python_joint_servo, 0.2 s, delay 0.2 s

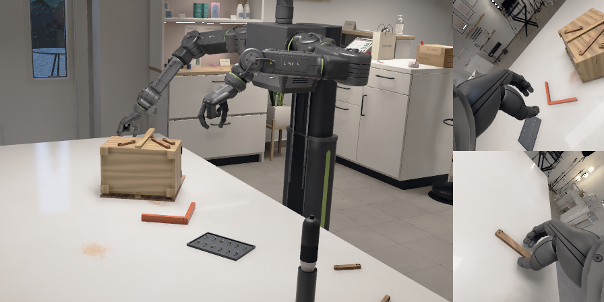R joints 72 77 -120 84 31 -16 77, 456 -517 20, 0 0 -100, 97 -25 0, 28, tips 12 19 105, 20 60 105, 6 60 105, -8 34 56, -18 33 50. L joints 72 80 -70 106 76 -57 19, 521 377 273, 0 0 -100, -98 17 0, 28, tips 12 -19 104, 20 -60 105, 6 -60 105, -8 -33 55, -18 -33 50. Torso joints 753. Base. Camera 1261 1781 622, -47 -84 -26, -88 48 4
right.servo_j([1.264, 1.339, -2.090, 1.466, 0.542, -0.278, 1.344])
right.gripper.move(0.028)
right.move_thumb(0.012, 0.019, 0.105)
right.move_index(0.020, 0.060, 0.105)
right.move_middle(0.006, 0.060, 0.105)
right.move_ring(-0.008, 0.034, 0.056)
right.move_little(-0.018, 0.033, 0.050)
left.servo_j([1.256, 1.392, -1.228, 1.855, 1.326, -0.998, 0.333])
left.gripper.move(0.028)
left.move_thumb(0.012, -0.019, 0.104)
left.move_index(0.020, -0.060, 0.105)
left.move_middle(0.006, -0.060, 0.105)
left.move_ring(-0.008, -0.033, 0.055)
left.move_little(-0.018, -0.033, 0.050)
torso.move(0.753)
base.move(0.000, 0.000, 0.000)

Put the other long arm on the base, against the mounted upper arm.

right.servo_j([1.243, 1.333, -2.076, 1.457, 0.519, -0.274, 1.368])
right.move_ring(-0.008, 0.034, 0.055)
right.move_little(-0.018, 0.033, 0.049)
left.move_index(0.020, -0.059, 0.105)
